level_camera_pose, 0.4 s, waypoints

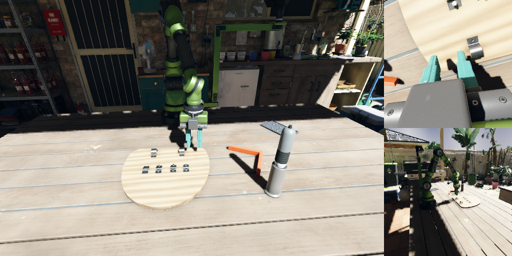R 2 361 561, 0 100 -5, -100 0 9, 30. Camera 422, -1 47 88, 100 2 0
R500590390500600495400500509030

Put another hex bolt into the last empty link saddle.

R537591409499600497403500524030
